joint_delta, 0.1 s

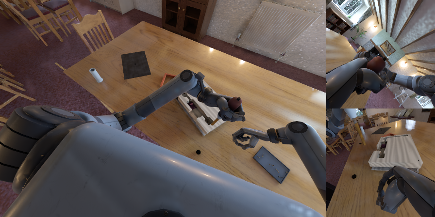R joints -9 60 -8 110 99 -82 -16, 339 -291 61, -64 29 -71, 63 72 -28, 0, tips 17 38 107, 24 50 109, 6 44 67, -13 42 60. L joints 19 12 -34 113 106 -71 30, 306 -153 310, -91 -42 3, -42 91 -3, 0, tips 38 -57 105, 24 -36 71, 6 -35 70, -12 -31 66. Torso joints 673. Base. Head 21 62. Camera 110 23 648, 44 17 -88, 36 -93 0

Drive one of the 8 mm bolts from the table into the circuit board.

R484487525468546509597500t501501499i500497498m500500500r500499501 L501501499502498500501500t499495498i501492486m500492486r499490489 B500500500
